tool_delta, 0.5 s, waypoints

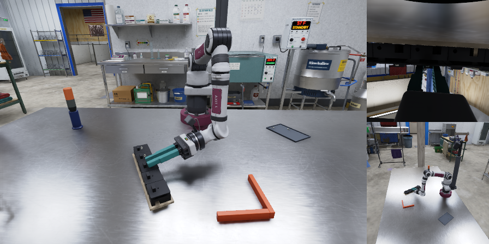R -103 330 461, -89 22 -39, 39 -4 -92, 15. Camera 1137, 0 40 92, 100 1 0

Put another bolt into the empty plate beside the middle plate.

R484505465507505508504
